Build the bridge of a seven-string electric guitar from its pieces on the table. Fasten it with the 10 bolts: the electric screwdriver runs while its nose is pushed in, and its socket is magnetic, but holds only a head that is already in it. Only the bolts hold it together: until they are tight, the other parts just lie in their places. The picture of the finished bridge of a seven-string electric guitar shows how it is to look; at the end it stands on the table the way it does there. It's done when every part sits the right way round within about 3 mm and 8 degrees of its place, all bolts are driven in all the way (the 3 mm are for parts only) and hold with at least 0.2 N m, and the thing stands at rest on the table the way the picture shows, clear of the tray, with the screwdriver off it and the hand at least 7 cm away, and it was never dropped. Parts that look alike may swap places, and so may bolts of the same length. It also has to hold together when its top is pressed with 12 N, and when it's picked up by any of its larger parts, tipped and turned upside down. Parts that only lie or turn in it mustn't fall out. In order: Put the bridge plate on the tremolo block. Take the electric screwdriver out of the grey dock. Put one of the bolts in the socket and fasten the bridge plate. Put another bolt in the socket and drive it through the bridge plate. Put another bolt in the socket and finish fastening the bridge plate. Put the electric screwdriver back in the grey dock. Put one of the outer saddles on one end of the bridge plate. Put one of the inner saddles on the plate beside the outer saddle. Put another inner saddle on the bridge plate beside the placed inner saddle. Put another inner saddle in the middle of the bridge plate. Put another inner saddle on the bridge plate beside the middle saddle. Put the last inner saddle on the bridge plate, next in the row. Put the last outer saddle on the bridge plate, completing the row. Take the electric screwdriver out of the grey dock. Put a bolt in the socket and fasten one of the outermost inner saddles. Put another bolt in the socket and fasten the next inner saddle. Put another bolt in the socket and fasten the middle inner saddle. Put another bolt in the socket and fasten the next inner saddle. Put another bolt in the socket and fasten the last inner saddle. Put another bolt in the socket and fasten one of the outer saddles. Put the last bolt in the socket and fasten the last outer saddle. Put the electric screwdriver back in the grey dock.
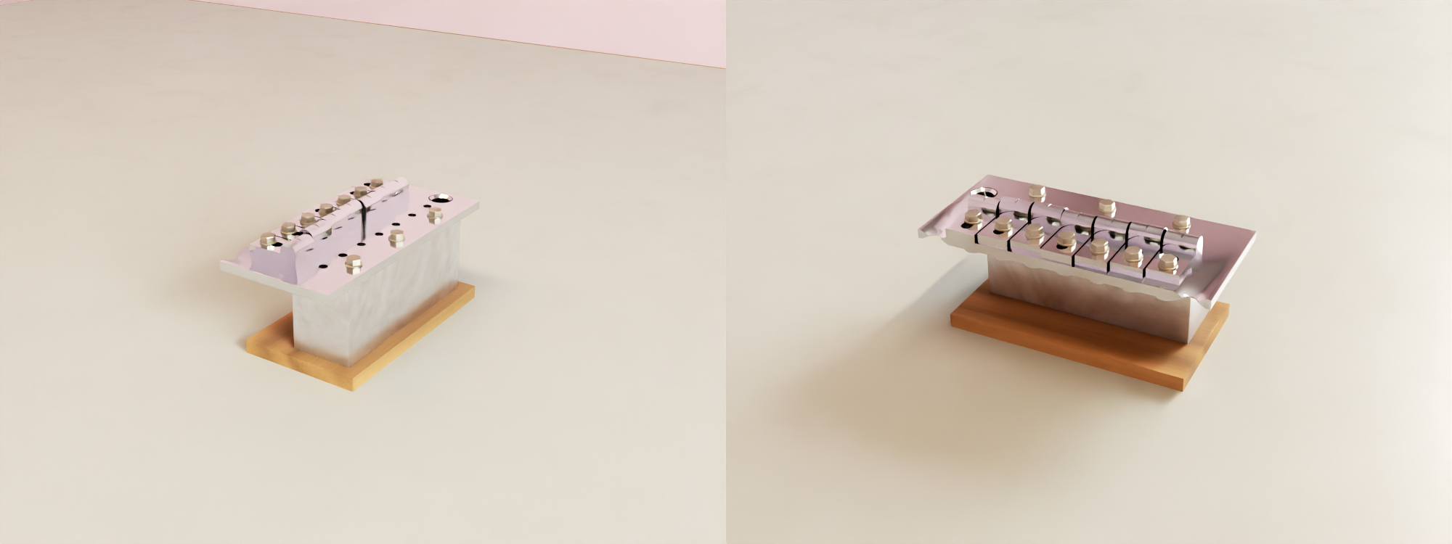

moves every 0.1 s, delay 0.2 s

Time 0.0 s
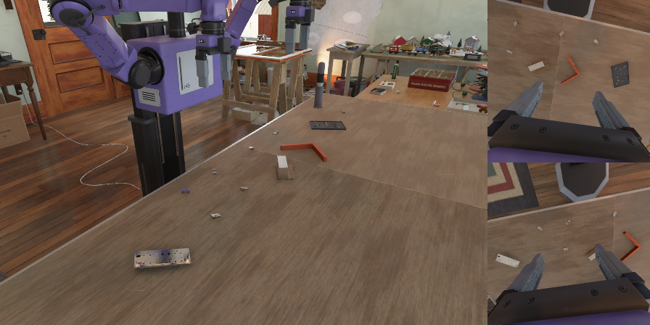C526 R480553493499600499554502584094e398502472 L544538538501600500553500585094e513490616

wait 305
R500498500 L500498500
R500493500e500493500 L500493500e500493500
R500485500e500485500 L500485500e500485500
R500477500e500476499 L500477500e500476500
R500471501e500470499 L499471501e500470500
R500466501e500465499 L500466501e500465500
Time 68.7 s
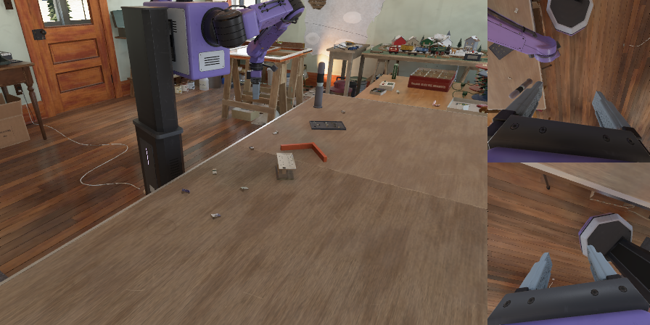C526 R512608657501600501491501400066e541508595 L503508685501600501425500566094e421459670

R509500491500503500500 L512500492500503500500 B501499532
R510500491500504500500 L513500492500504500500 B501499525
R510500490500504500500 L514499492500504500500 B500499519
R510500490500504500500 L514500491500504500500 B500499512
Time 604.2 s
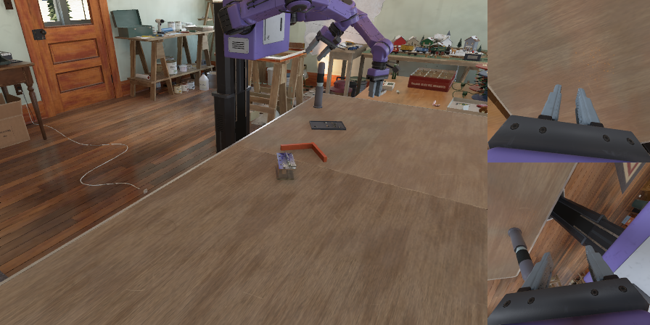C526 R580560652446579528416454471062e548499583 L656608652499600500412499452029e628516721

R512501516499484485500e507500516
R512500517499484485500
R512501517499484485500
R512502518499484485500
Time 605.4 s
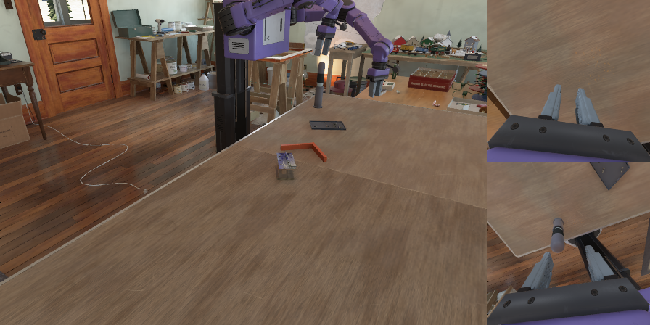C526 R593562673492600502438496422062e555498602 L656608652499600500412499452029e628517722

R502512502500496496500
R500507500
hold
hold
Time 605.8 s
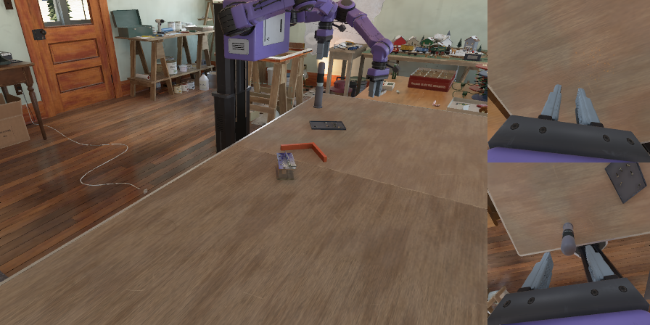C526 R595566675501600501445501416062e555499603 L656608652499600500412499452029e628517722

hold
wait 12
R500501500
R500507500
R500515499500500499490
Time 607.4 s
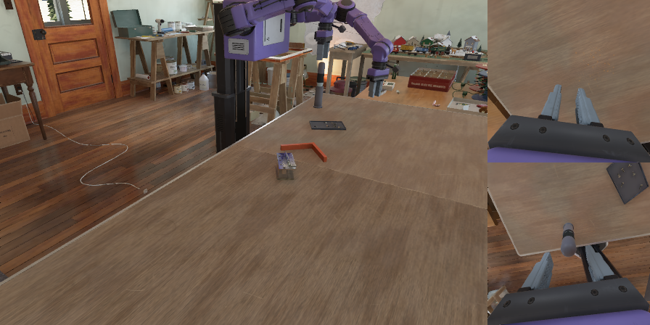C526 R595567675501600501446501416062e555500603 L656608652499600500412499452029e628517722

R500523499e504513500
R501529499
R501532500
R501533500
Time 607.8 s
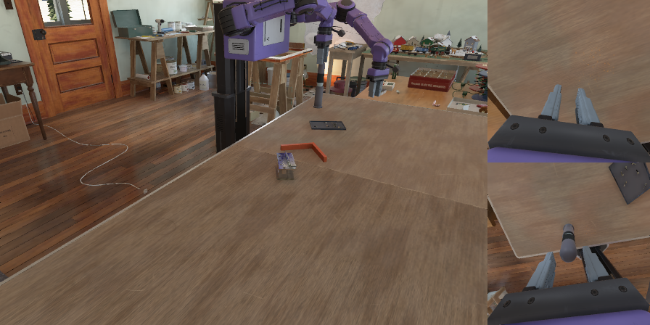C526 R595573675502600501446502416052e556502603 L656608652499600500412499452029e628517722

R500533500e505519503
R500531500
R500521500500500500500
hold
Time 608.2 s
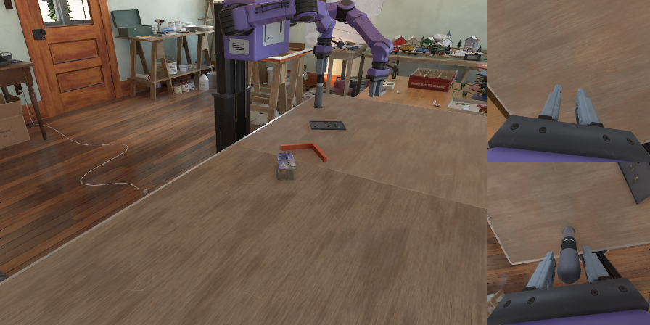C526 R595586675502600501446502416052e558510604 L656608652499600500412499452029e628517722

R500502500
hold
hold
hold
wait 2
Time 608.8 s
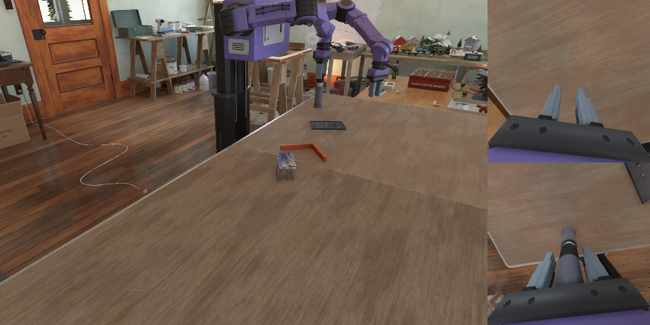C526 R595589675502600501446501416052e559511604 L656608652499600500412499452029e628517722

hold
R499501500
R499503500
R499504500
R499505501
R499504501
R499504500
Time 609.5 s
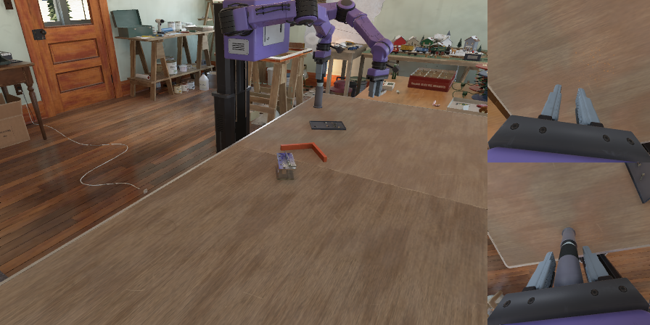C526 R595590675502600501446501416052e559512604 L656608652499600500412499452029e628517722

R500503500
R500503499
R500503500
R500500500
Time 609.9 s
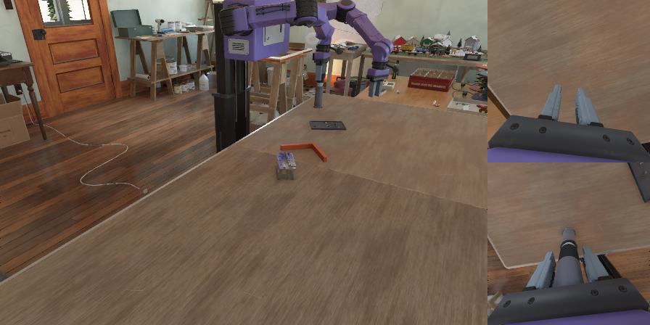C526 R595591675501600501446501416052e559512605 L656608652499600500412499452029e628517722

hold
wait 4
R500500499500500500460
R500500499500500500460
R500500499500500500460
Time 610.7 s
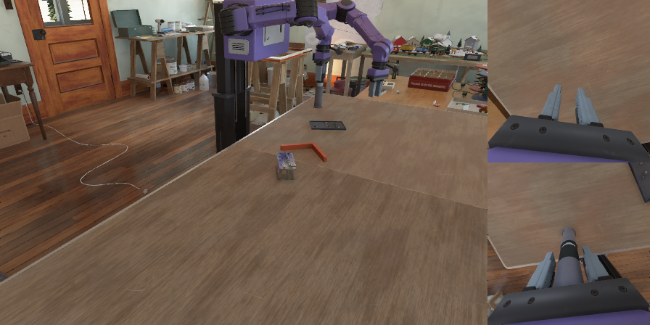C526 R595592675502600501446501416052e559512605 L656608652499600500412499452029e628517722

hold
R500500500
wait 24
R500498500
R500495500
R500489500
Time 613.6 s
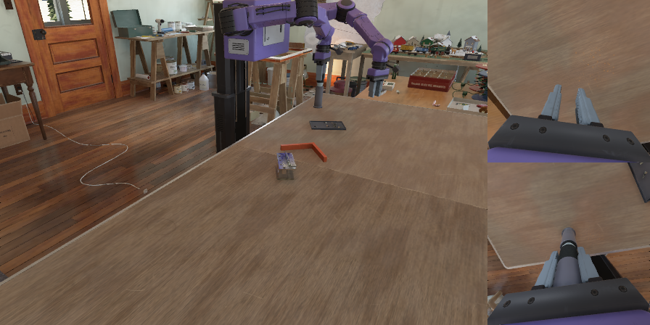C526 R595592675501600501446501416034e559512605 L656608652499600500412499452029e628517722

R500481501
R499472501
R500466501
R500462500e495482497
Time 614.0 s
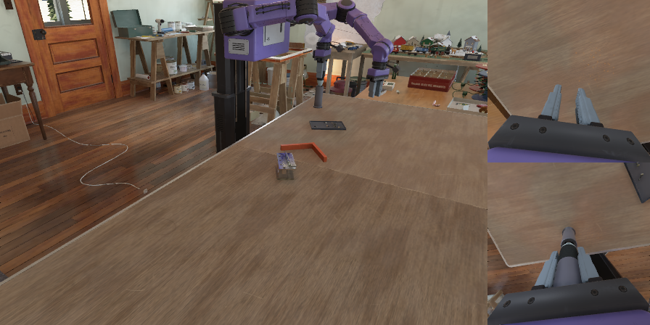C526 R595586675502600501446502416034e558509604 L656608652499600500412499452029e628517722

R500460499
R500458498
R500459499
R499461499500502500500e494483499
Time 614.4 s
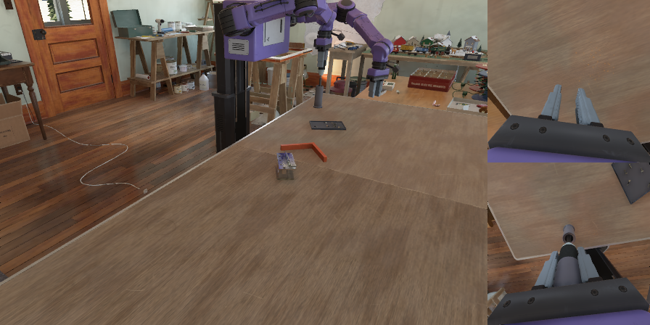C526 R595574675502600501446502416034e557504603 L656608652499600500412499452029e628517722

R498466496500507500500
R497473490501512500500
R496483481501517501500
R495491475502520501500
